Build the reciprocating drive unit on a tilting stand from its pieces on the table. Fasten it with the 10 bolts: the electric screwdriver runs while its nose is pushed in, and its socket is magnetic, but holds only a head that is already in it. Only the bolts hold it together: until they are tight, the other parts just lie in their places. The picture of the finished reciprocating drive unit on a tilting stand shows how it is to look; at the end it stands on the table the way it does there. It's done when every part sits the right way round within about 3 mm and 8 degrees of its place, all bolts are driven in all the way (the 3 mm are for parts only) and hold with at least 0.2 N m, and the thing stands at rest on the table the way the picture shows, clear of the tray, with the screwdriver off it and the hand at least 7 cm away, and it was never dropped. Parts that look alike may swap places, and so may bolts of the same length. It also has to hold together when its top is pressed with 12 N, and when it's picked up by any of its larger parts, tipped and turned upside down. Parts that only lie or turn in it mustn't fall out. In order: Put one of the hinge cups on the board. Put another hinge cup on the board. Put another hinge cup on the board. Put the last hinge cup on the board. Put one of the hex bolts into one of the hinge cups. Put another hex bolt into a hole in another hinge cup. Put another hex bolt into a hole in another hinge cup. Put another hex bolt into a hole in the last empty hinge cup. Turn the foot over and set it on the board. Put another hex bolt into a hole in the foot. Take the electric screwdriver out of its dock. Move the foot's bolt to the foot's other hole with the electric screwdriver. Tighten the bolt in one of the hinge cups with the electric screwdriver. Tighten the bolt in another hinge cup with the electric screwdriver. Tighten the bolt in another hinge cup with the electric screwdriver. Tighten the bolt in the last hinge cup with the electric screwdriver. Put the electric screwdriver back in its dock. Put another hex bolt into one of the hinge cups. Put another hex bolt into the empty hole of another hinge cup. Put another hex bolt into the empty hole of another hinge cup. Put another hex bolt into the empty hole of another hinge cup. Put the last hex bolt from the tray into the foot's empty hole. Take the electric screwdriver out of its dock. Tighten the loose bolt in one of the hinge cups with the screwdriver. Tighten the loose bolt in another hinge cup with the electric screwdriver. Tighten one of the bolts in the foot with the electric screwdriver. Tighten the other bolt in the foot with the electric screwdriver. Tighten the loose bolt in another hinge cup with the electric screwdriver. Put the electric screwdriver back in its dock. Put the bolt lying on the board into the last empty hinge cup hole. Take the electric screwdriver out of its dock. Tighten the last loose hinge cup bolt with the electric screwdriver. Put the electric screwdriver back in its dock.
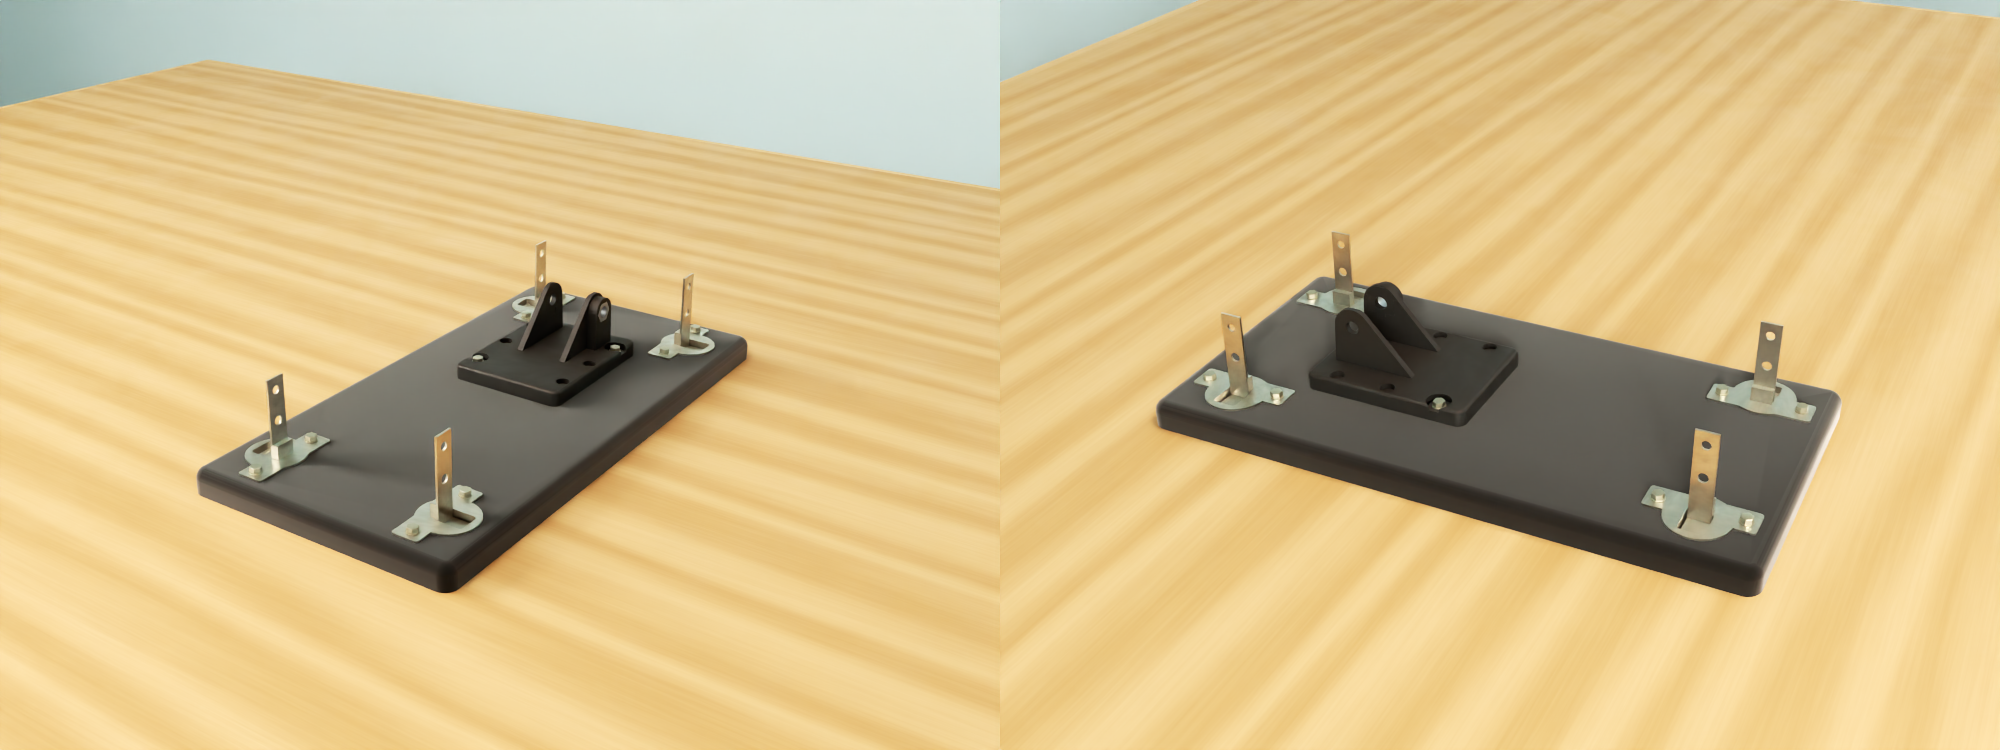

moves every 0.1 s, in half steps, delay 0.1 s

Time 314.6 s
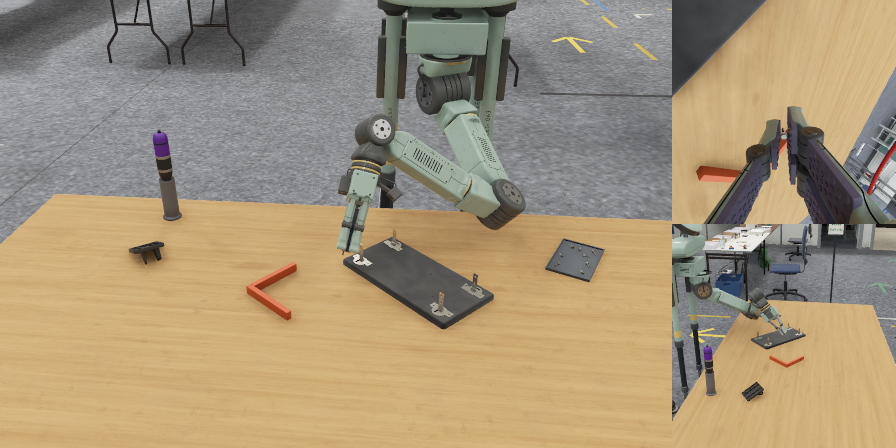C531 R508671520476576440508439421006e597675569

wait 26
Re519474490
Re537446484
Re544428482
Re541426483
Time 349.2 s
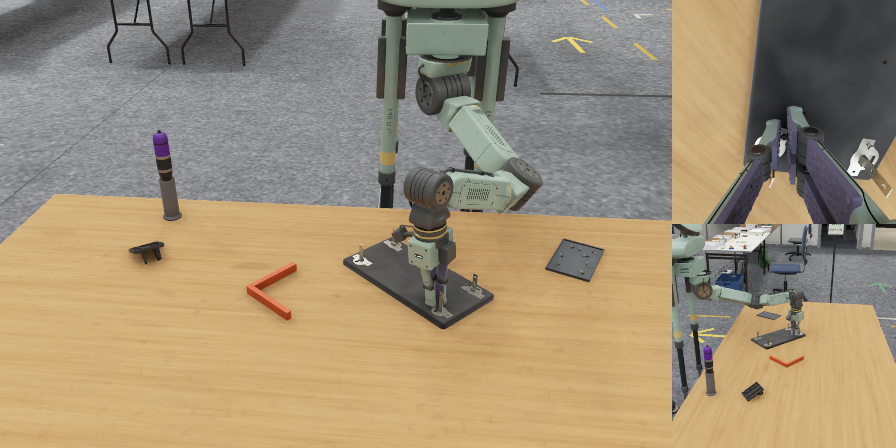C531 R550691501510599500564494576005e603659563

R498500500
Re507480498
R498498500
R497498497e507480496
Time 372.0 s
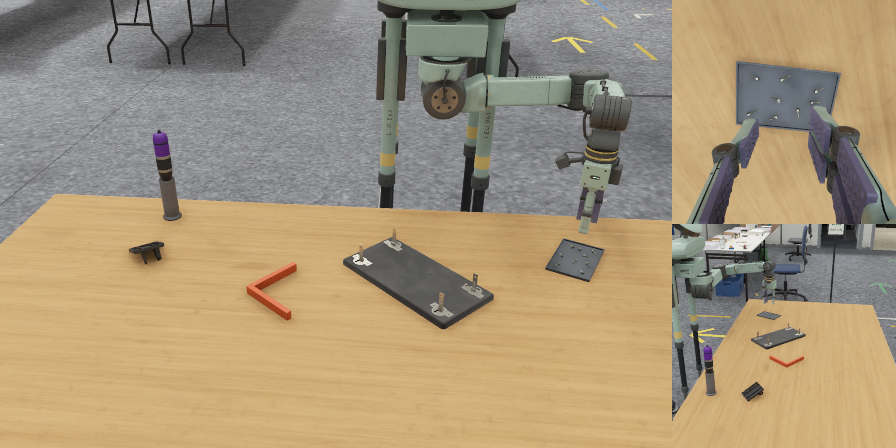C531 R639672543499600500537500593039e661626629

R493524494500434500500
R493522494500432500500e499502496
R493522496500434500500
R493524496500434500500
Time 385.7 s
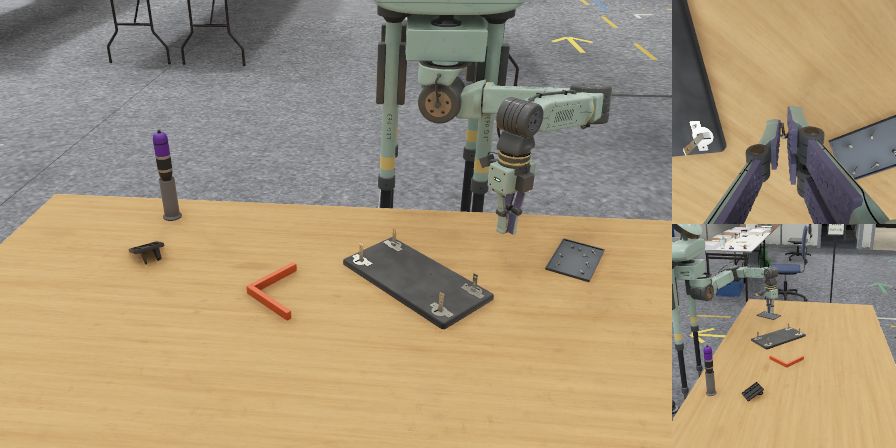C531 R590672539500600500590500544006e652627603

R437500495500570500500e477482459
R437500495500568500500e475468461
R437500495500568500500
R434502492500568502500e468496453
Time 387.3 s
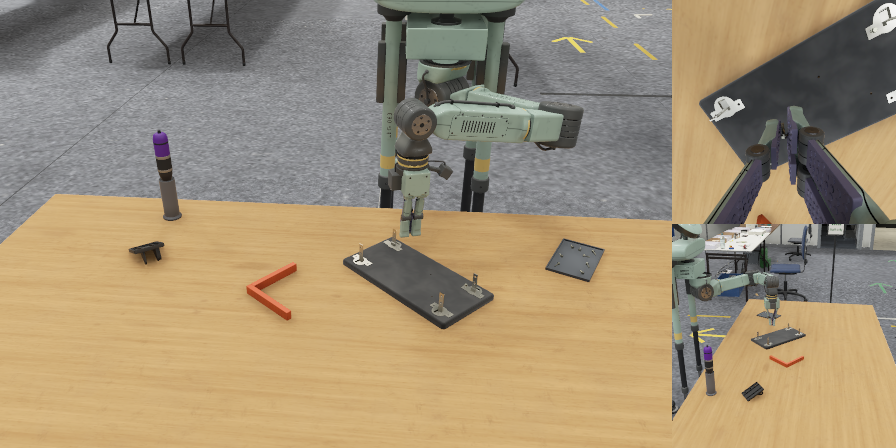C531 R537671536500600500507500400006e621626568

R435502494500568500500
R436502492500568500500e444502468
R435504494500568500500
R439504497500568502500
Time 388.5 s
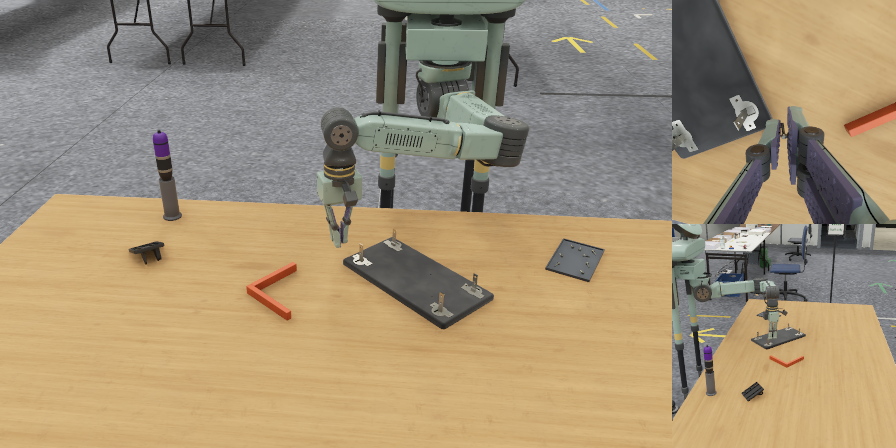C531 R498677535500600501401500489006e587630554

R437516495498566501500
R437516495500566502500e442504494
R435518494500570502500
R437518497500570500500
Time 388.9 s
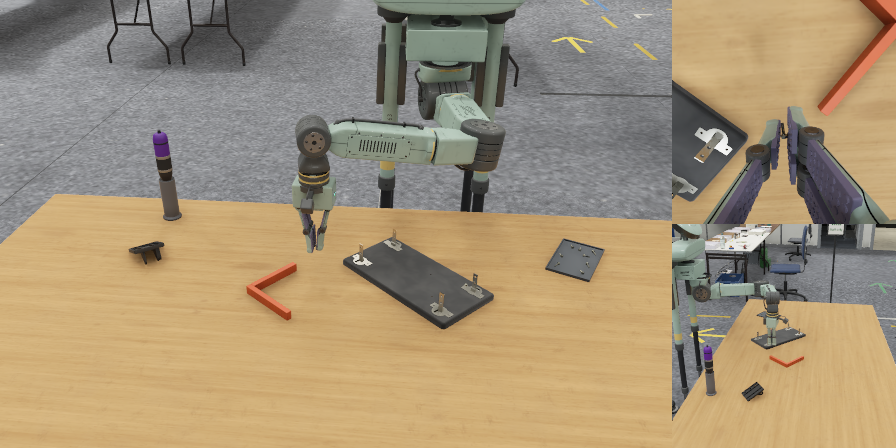C531 R487680534500600500405500531006e574631553

R441520498500566500500e442504500
R445520497500562502500
R453518497498552501500
R469522499498534501500
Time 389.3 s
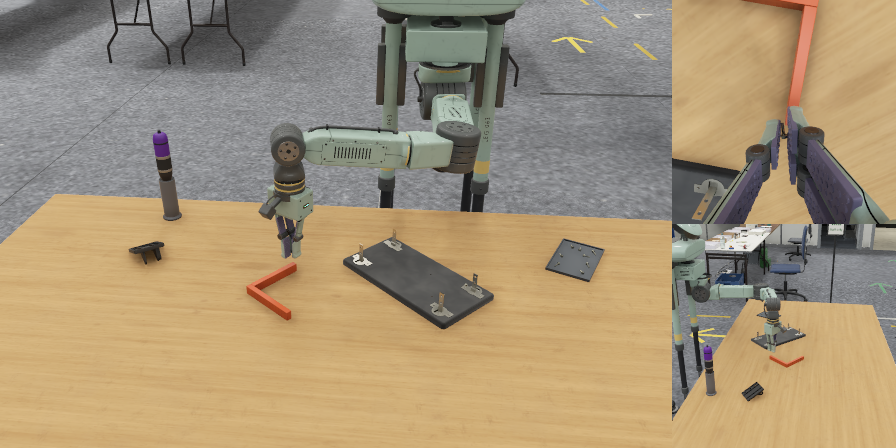C531 R475684534500600500429500570006e563633553

R485526501500518500500
R496522499500506500500
R498514500
hold
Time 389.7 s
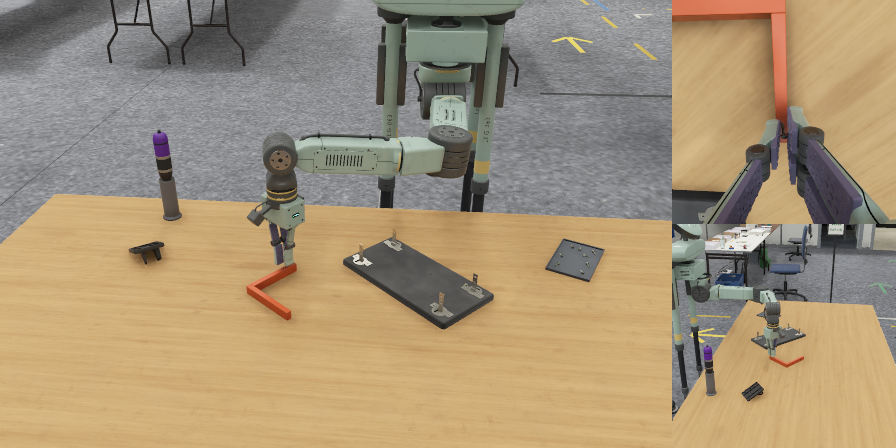C531 R473688534500600500432500574006e561635554

hold
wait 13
R500502500
R500504502
R499506504
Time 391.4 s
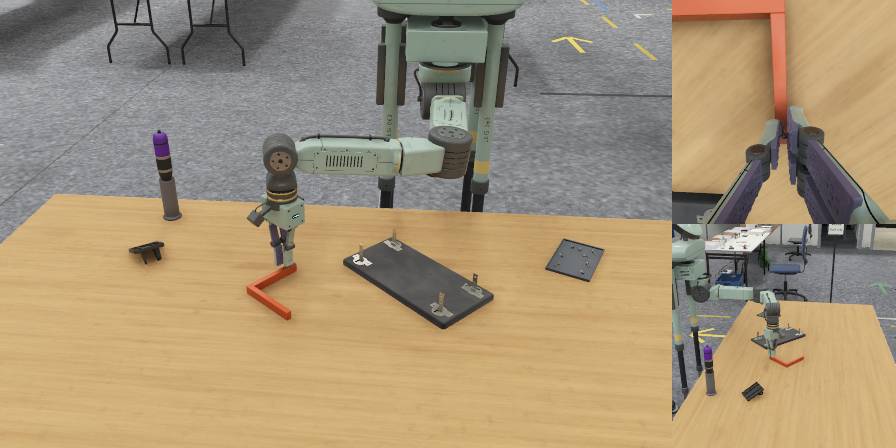C531 R473688534500600500432500574006e561635554

R499508504
hold
R502504500
hold
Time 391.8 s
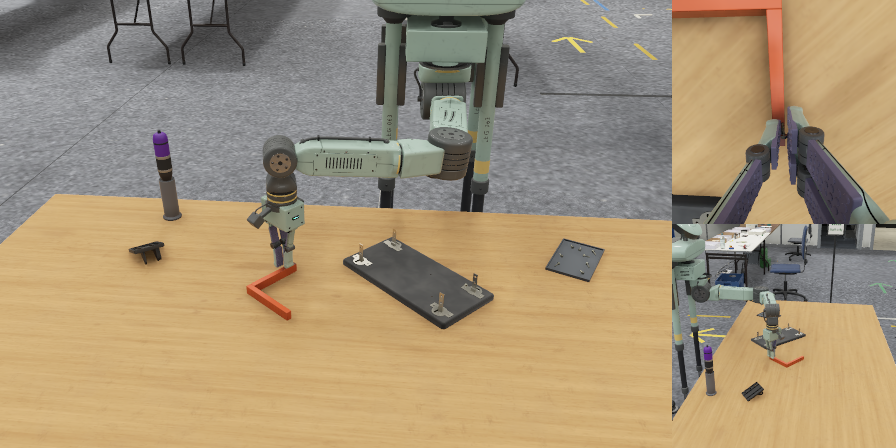C531 R473689535500600500432500574006e561636554

hold
hold
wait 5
R500502498500502500500
hold
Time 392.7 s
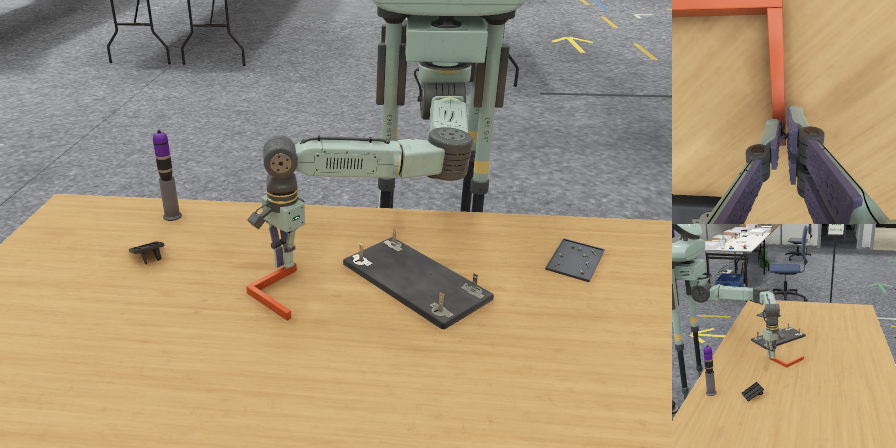C531 R474689534500600500433500574006e562636553

R499502498
hold
hold
hold
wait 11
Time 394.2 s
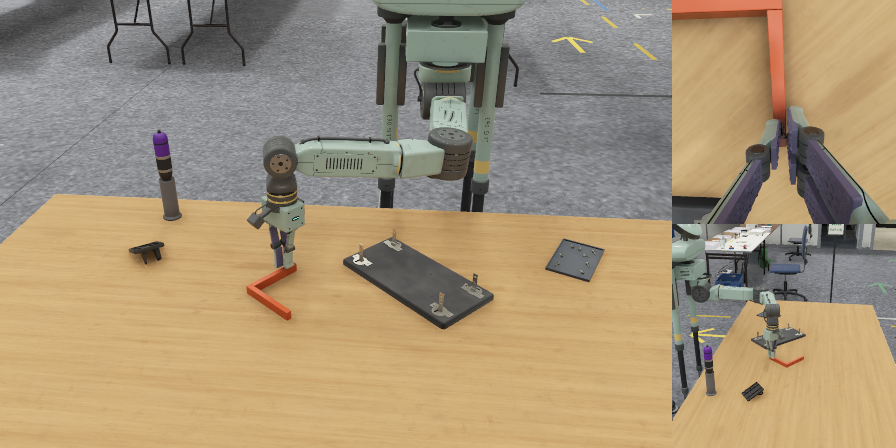C531 R473689534500600500433500574006e561636554

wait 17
R500502500500500500506
hold
hold
hold
hold
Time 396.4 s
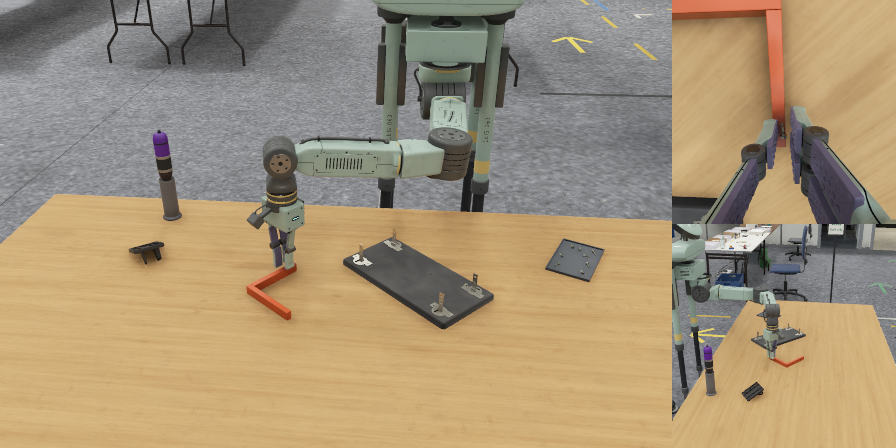C531 R473689534500600500433500574012e561636554

hold
R500498500
R500488500
R500474500498500501500
R500470502490498508500
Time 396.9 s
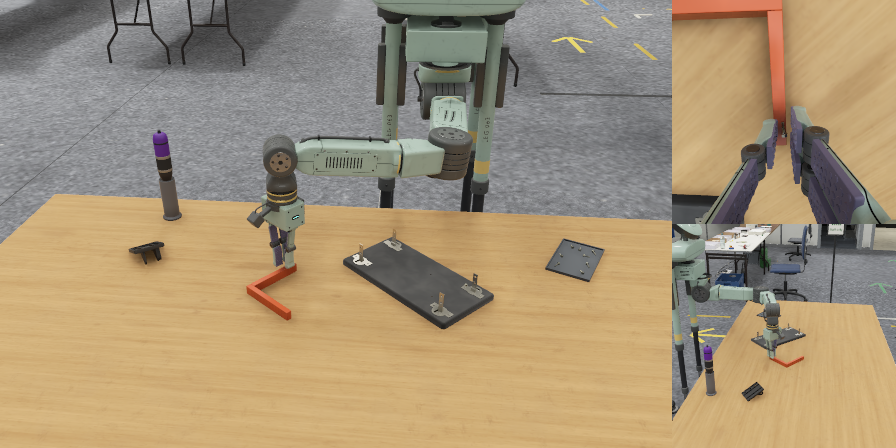C531 R473687534500600500433500574012e561635553

R503476505480496516500
R508488508469496527500
R509498513458494537500e597508501
R511504515452494544500
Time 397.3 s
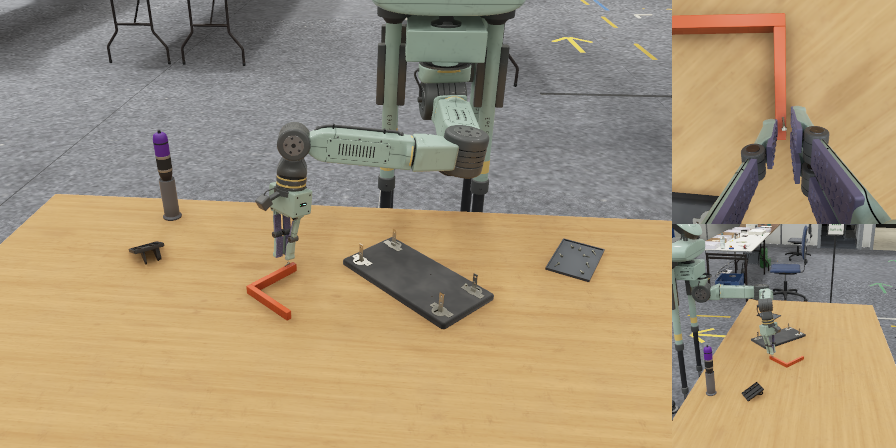C531 R475684536482596478430503571012e575635553

R513506515450494543500
R511502515450494545500
R511504515452496544500
R513504514452496546500e568576525
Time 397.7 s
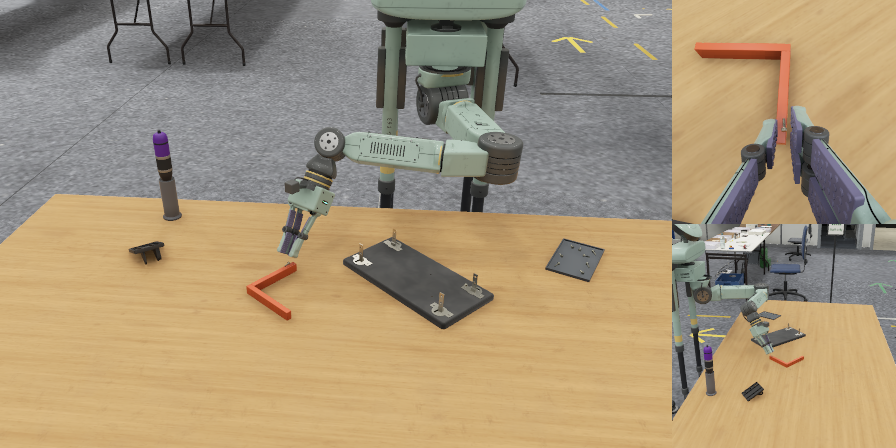C531 R477685539457573447426505567012e592642555

R513504514451496548500
R511504515456498545500
R509512513459498539500
R505514503470498530500
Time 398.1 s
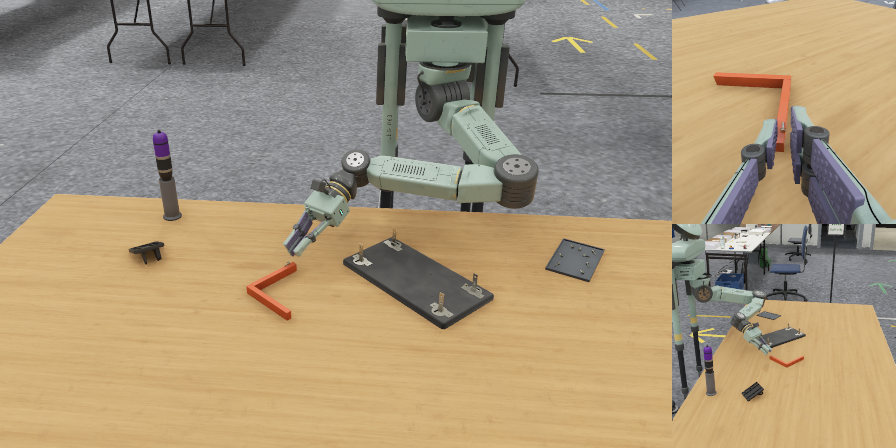C531 R480686542440537429424501564012e604661562

R499520496482498516500
R496520491490498506500
R494516492
R497508495
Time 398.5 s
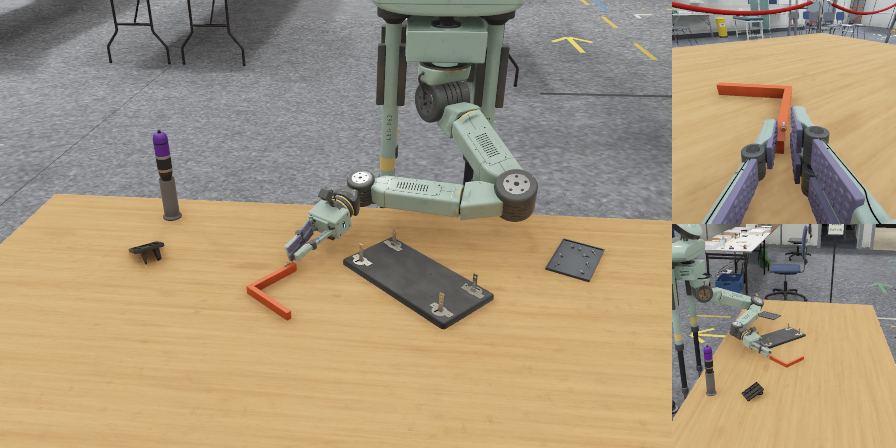C531 R479690541439526425423500564012e604668565

hold
R500502498
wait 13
R500500498
R497500495
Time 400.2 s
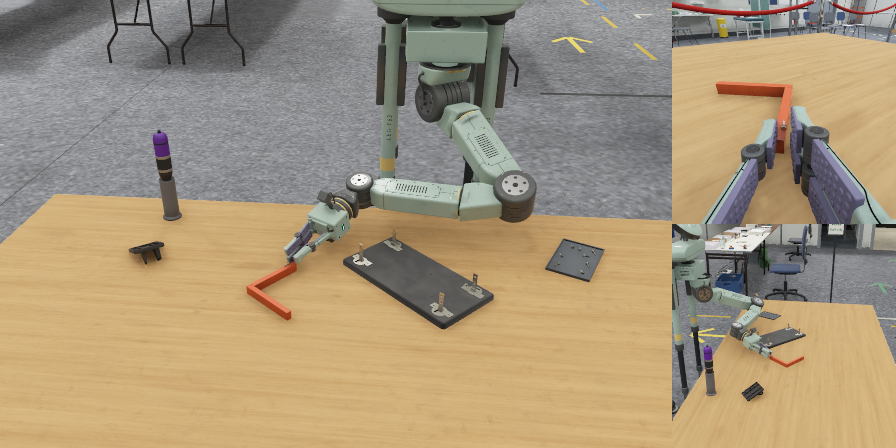C531 R479690540439526425423500564012e604668565

R496500493
R492502492500498502500
R490502489
R492502492500498500500
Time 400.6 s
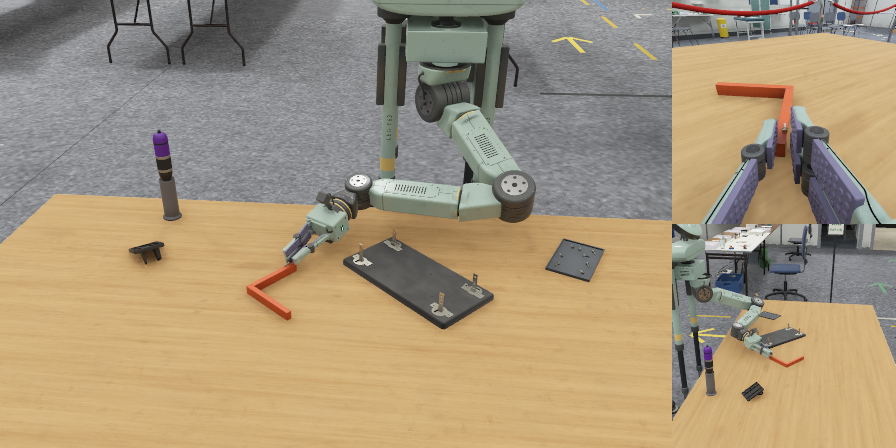C531 R478690539439525425422500563012e603669565

R493502494
hold
hold
hold
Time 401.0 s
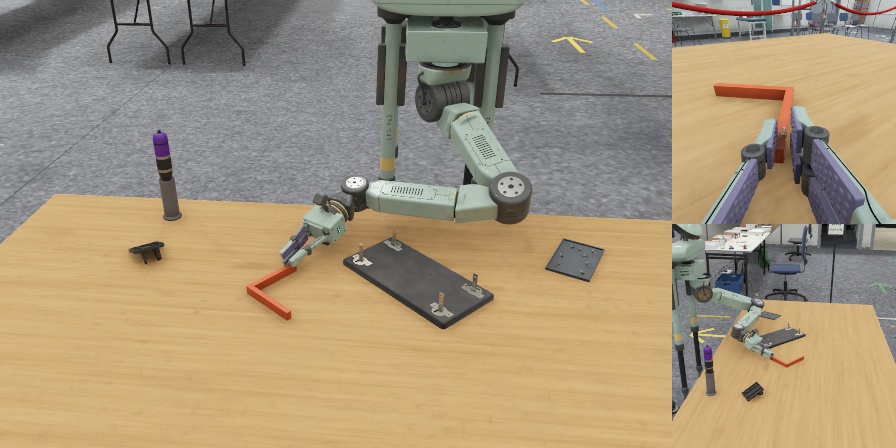C531 R476691538440526424422500562012e601669565

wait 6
R500500500500500500488
hold
hold
hold
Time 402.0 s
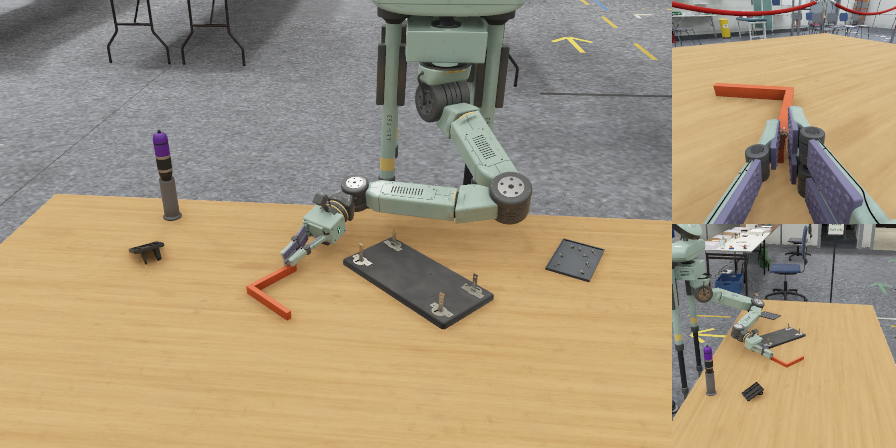C531 R476691538440526424422500562006e601669565

hold
hold
hold
hold
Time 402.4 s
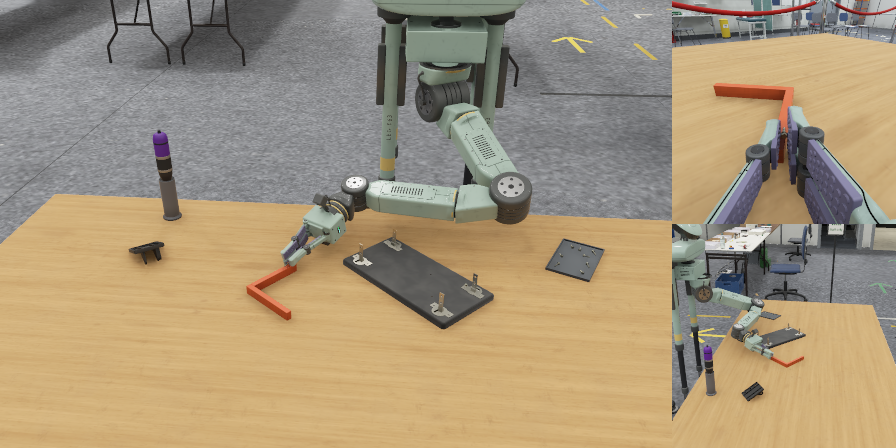C531 R476691538440526424422500562006e601669565

hold
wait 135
R500496500
R500492500
R500480500
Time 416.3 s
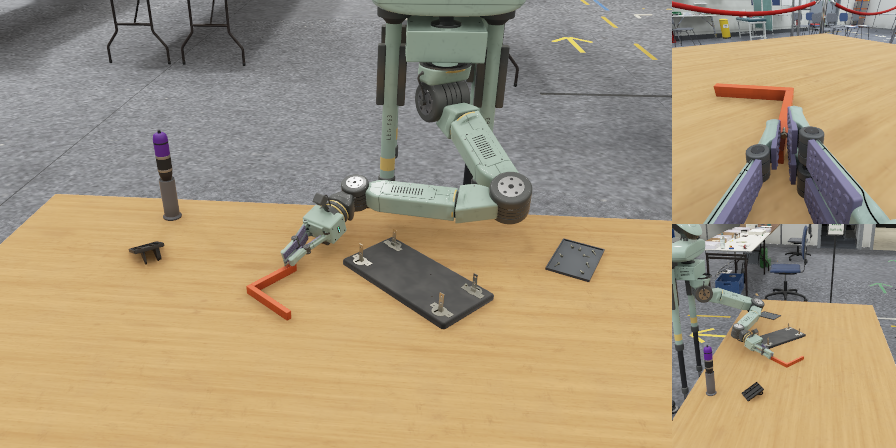C531 R476690538440526424422500562006e601669564

R500468500
R505466497505500497500
R512472495510498494500
R521482489513498491500
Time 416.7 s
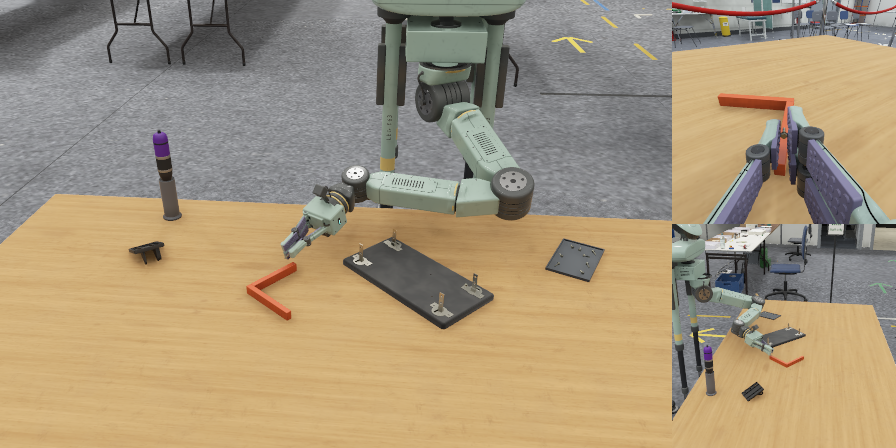C531 R478684537441529425422500562006e602664563

R527492484515498487500
R529498484518498484500
R526498488518498484500
R528498486518498484500
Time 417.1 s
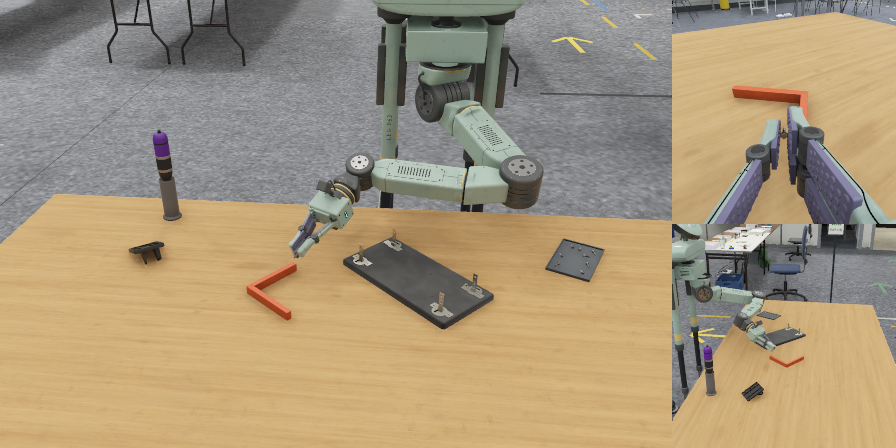C531 R484682534446545429421501561006e605655562

R531498485518498484500
R531498483520498486500
R529498484522496487500
R527498484524490494500
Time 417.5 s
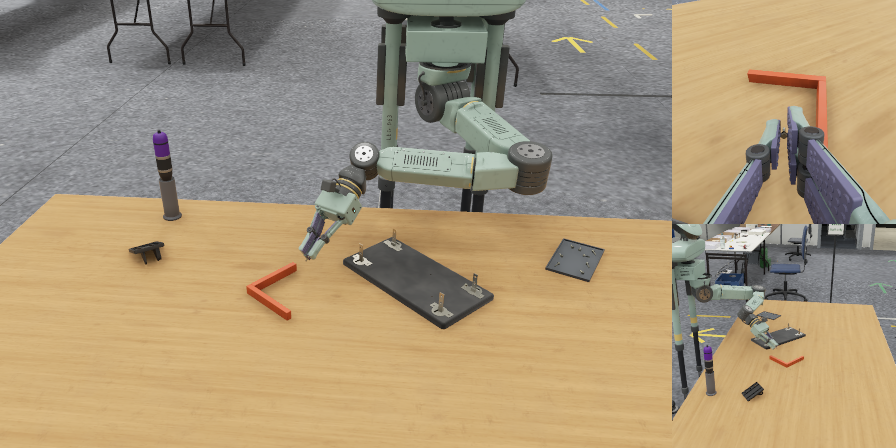C531 R489682531452558435420500560006e609647561

R529498484531480501500
R531498485536468513500
R531496485543458519500
R529496484542452521500
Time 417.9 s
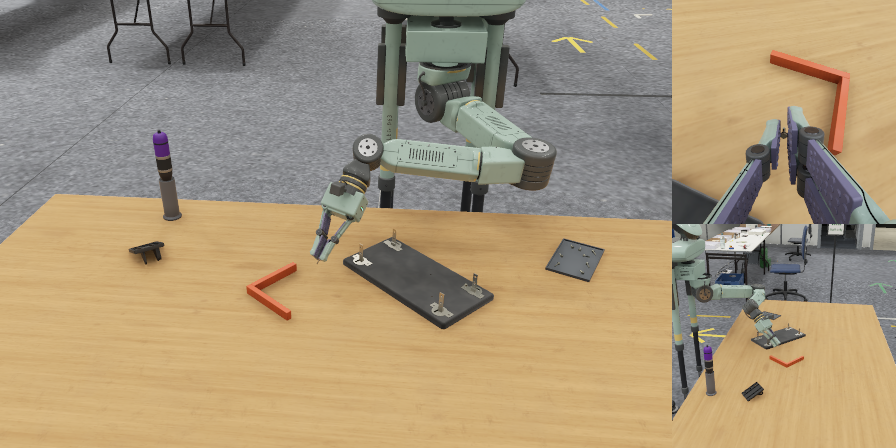C531 R495681528460571442410482541006e610647562

R528496486542450521500
R526496488538450520500
R526496486539448518500
R526498486537444515500
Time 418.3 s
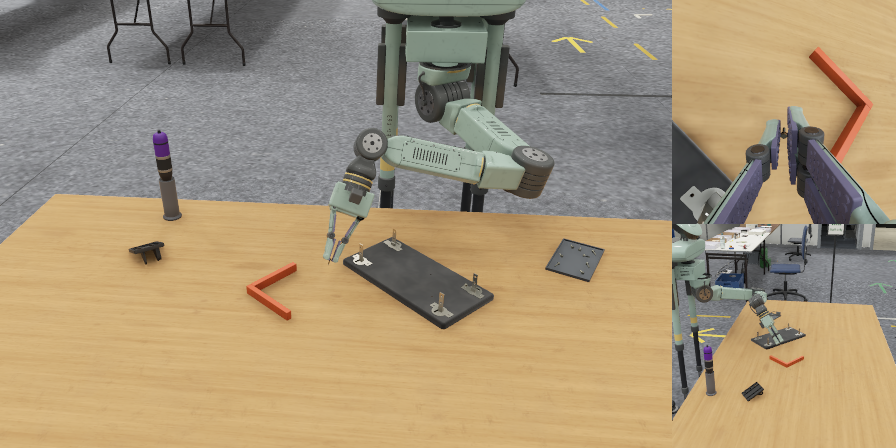C531 R501680525470583453408462493006e608652562

R528498488538442513500
R526496488534442512500
R528496486533442510500
R528496486531440508500
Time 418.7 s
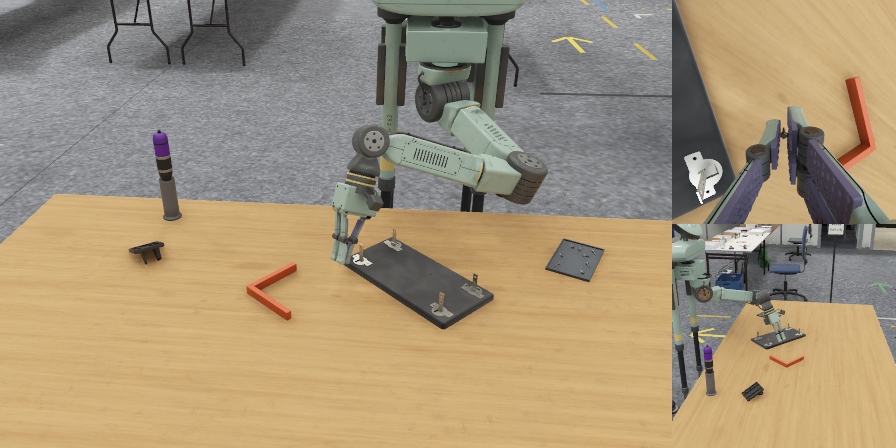C531 R506680523478590463421461452006e603655561

R528496488529440507500e482492491
R530496489528438505500e492468490
R532496487526436502500e499448489
R532496485525436500500e500440492
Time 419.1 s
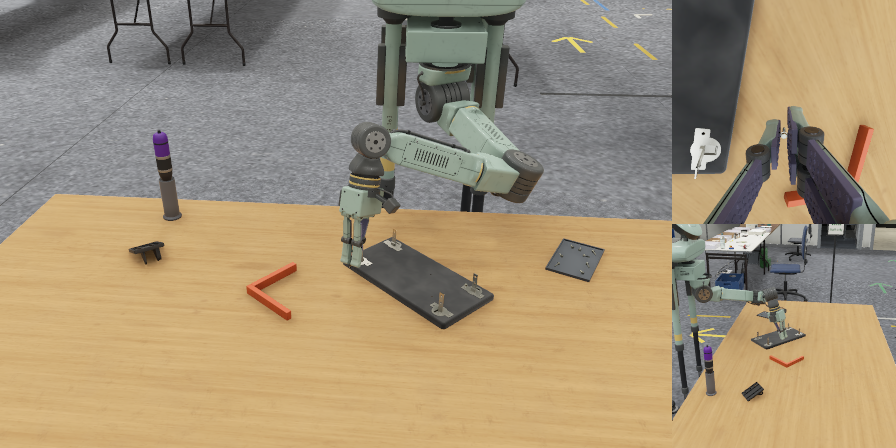C531 R513679520491597476457474414006e601649559

R532498485523436499500e501436494
R532496485521436497500e499436496
R532496485519434497500e497440495
R528496486515436498500
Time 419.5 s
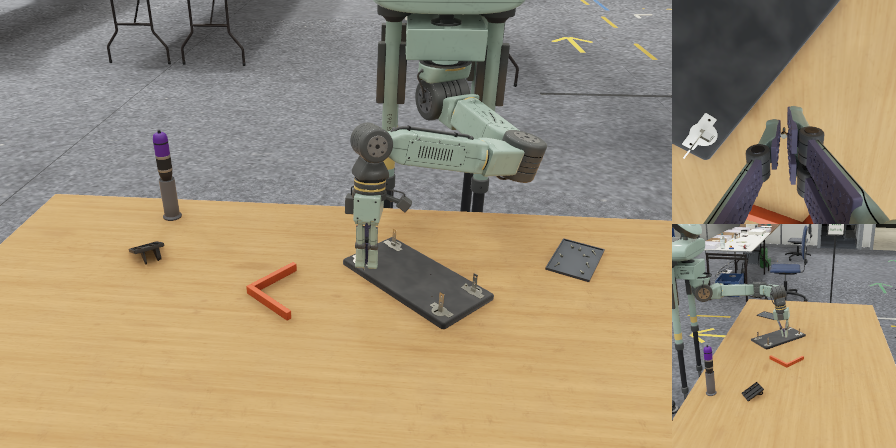C531 R519678517500599487494487401006e601636558

R526500488509436498500e500462500
R526496486504436501500e507460504
R527496484499434504500
R527502484499436506500
